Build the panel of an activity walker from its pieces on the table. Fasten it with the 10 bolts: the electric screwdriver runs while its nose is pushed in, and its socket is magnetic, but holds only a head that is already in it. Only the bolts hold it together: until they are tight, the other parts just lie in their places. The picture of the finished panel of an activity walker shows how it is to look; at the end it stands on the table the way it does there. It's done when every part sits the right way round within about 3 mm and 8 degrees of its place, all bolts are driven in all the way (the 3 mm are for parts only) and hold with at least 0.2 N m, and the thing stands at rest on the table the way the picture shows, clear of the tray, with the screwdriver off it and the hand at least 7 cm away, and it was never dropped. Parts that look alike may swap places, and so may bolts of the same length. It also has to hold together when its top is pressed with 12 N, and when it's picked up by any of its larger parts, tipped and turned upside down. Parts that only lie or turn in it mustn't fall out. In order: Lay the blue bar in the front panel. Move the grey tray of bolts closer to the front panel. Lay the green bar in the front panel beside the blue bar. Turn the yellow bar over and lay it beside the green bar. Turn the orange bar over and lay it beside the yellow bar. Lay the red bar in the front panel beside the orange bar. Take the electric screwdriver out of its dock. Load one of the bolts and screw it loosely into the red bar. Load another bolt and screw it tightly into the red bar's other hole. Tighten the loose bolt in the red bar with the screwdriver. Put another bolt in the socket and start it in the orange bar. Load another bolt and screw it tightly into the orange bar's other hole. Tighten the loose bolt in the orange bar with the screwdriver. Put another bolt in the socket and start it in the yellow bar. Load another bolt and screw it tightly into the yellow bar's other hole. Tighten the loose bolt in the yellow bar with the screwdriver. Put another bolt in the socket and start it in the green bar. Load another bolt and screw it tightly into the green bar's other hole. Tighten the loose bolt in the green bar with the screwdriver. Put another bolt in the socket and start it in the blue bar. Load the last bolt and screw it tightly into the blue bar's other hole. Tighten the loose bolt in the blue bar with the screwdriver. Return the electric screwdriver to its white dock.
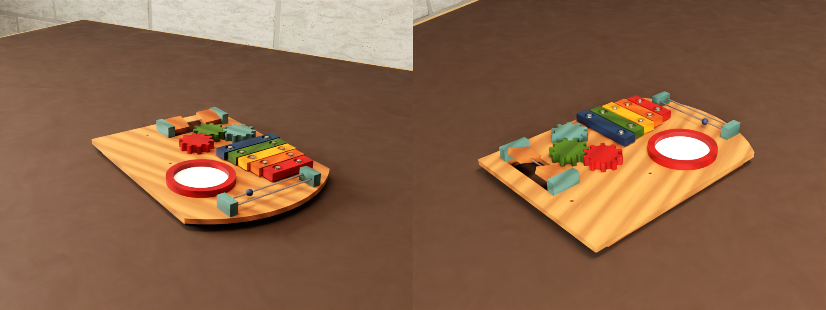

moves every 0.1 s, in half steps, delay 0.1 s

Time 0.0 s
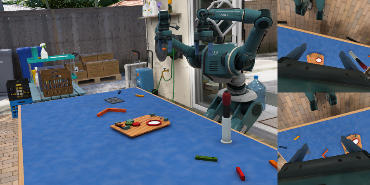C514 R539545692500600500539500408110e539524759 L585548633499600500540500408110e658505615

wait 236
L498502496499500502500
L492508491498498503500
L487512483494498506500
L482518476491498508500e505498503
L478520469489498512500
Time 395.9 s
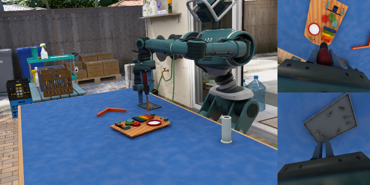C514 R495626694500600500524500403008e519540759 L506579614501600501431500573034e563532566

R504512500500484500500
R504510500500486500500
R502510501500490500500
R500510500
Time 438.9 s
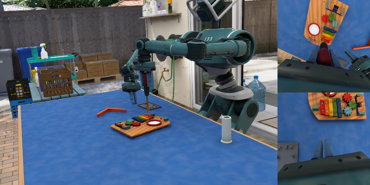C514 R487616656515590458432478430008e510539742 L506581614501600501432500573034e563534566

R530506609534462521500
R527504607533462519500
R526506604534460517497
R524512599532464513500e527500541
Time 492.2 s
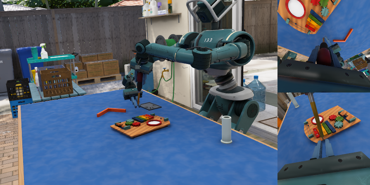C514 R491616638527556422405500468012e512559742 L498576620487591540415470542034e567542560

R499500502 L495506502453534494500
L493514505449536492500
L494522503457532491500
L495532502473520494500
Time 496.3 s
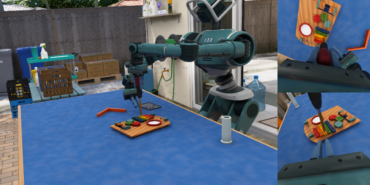C514 R491616638527556422405500468012e513559742 L496585620501600501431500573034e557535577

hold
L500502500
L500502500
L500504500
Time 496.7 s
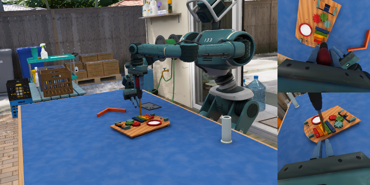C514 R491616638527556422405500468012e513559742 L496585620501600501431500573034e557536577

L502504501
hold
hold
L500502500
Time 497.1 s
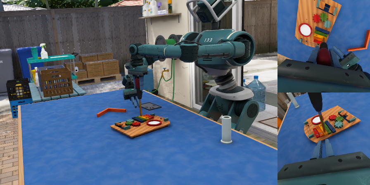C514 R491616638527556422405500468012e513559742 L496586620501600501431500573034e557536577

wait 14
R500500500500500500503
R497500489 L500504500
R491500474 L500510500
R483500458500500500495
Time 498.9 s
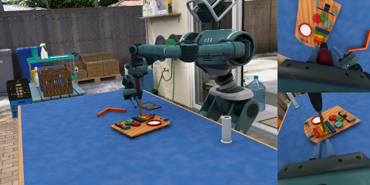C514 R491616638527556422405500468015e512559741 L496586620501600501431500573034e557536577

R478500446500500500494 L500510500
R476498438
R476496433502502501500
R474496432 L500508500
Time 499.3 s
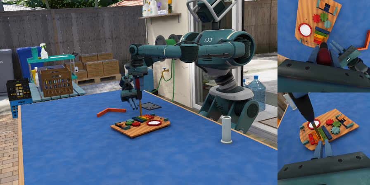C514 R487616627527556422405501468009e509561731 L496587620501600501431500573034e557536577

R476498433
R477502439 L500510500
R480508443500500500503
R486520455502500501503
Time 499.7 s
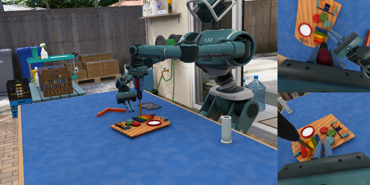C514 R483615614526557422405500468009e508562716 L496587620501600501431500573034e557537577

R490530469502502501496
R493530484500502500500 L501508498
R494524490
R496518495500500500500
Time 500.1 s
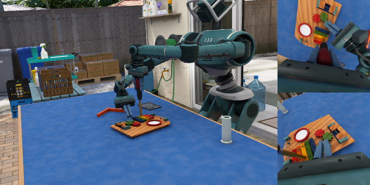C514 R480620607526557422405501469005e509565706 L496587620501600501431500573034e557537577

R499514497
R499510502 L498508499
R500510500
R500512500 L500510500
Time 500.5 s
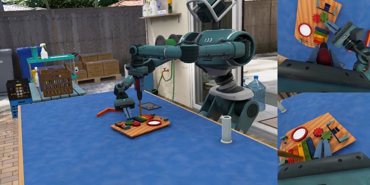C514 R480623606526557422405501469005e510567704 L496587620501600501431500573034e557537577

R500516500
R501518503
hold
L498510499
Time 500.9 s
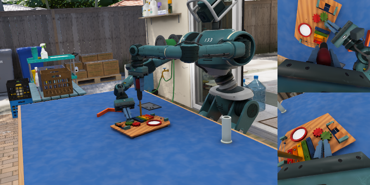C514 R480623606526556421405500469005e511568703 L496588620500600501431500573034e557537577

hold
hold
hold
hold
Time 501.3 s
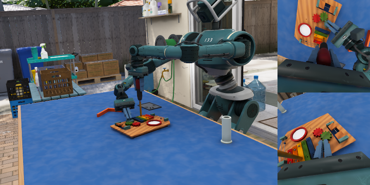C514 R480623606526556421405500469005e511568703 L496588620500600501431500573034e557537577

L498510499
hold
hold
hold
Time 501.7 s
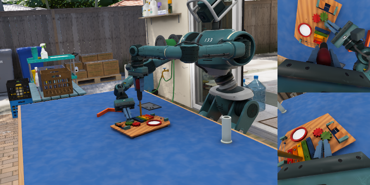C514 R480623606526556421405500469005e511568703 L496588620500600501431500573034e557537577

hold
hold
L500510500
hold
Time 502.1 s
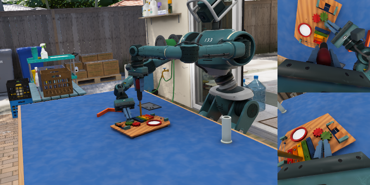C514 R480623606526556421405500469005e511568703 L496588620500600501431500573034e557537577

hold
L498510499
hold
hold
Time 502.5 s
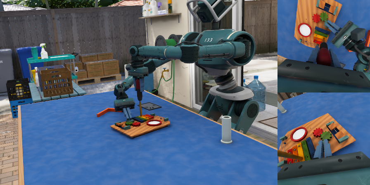C514 R480623606526556421405500469005e511568703 L496588620500600501431500573034e557537577

hold
hold
hold
hold
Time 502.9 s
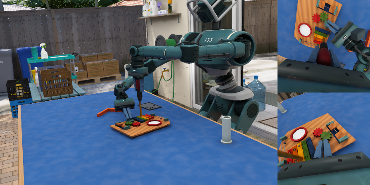C514 R480623606526556421405500469005e511568703 L496588620500600501431500573035e557537577

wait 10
L498500499
L498488499
L501480498
L502474497
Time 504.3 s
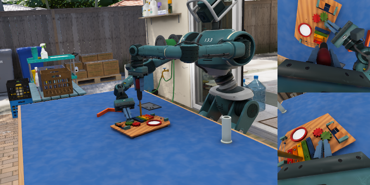C514 R480623606526556421405500469005e511568703 L496587620500600501431500573035e557537577

L509476484
L519486467
L527494456
L529502457
